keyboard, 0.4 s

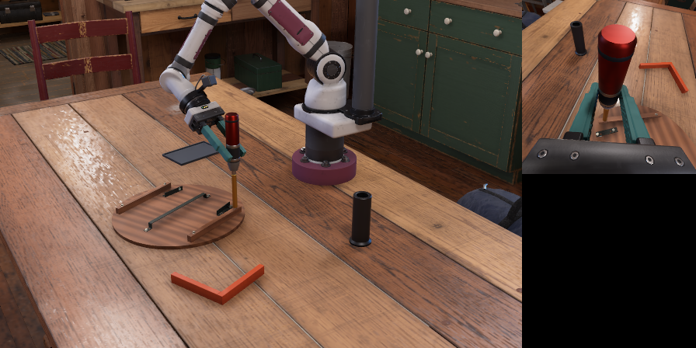R -71 586 1401, 58 54 -61, -73 0 -69, 30. Camera 1509, -1 41 91, 100 2 0

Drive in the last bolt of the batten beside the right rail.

> x30
